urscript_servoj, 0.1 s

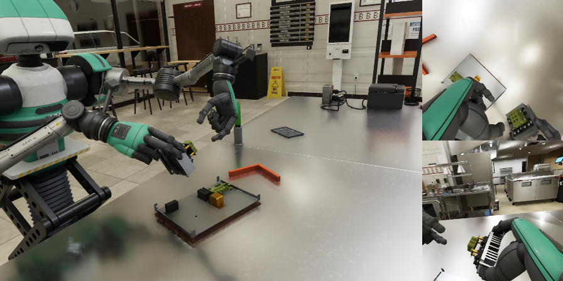R joints 60 37 -51 115 20 -62 95, 605 -21 239, 40 62 -67, 91 -33 24, 61, tips 15 10 125, 24 86 125, 6 87 125, -10 43 56, -22 42 51. L joints 90 23 -50 55 83 -100 93, 637 96 266, -23 -84 -50, -37 -40 84, 29, tips 15 -17 124, 15 -77 125, 7 -44 74, -10 -41 66, -21 -39 59. Torso joints 207. Base. Camera 1040 -516 484, -52 79 -32, 85 53 -6
servoj([1.0447, 0.6403, -0.8834, 2.0037, 0.3445, -1.0779, 1.6584]) # right
rq_move(92) # right
set_thumb([0.015, 0.010, 0.125]) # right
set_index([0.024, 0.086, 0.125]) # right
set_middle([0.006, 0.087, 0.125]) # right
set_ring([-0.010, 0.043, 0.056]) # right
set_little([-0.022, 0.042, 0.051]) # right
servoj([1.5689, 0.4044, -0.8674, 0.9583, 1.4400, -1.7430, 1.6290]) # left
rq_move(179) # left
set_thumb([0.015, -0.017, 0.124]) # left
set_index([0.015, -0.077, 0.125]) # left
set_middle([0.007, -0.044, 0.074]) # left
set_ring([-0.010, -0.041, 0.066]) # left
set_little([-0.021, -0.039, 0.059]) # left
set_torso([0.207])
set_base([0.000, 0.000, 0.0000])

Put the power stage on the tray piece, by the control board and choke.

servoj([0.9921, 0.5687, -0.8820, 1.9836, 0.2330, -1.0432, 1.7495]) # right
rq_move(131) # right
set_thumb([0.018, 0.048, 0.116]) # right
set_index([0.022, 0.067, 0.124]) # right
set_middle([0.006, 0.067, 0.121]) # right
set_little([-0.021, 0.041, 0.052]) # right
servoj([1.5670, 0.4058, -0.8687, 0.9622, 1.4384, -1.7418, 1.6287]) # left
set_thumb([0.015, -0.016, 0.124]) # left
set_base([0.000, 0.000, 0.0001])
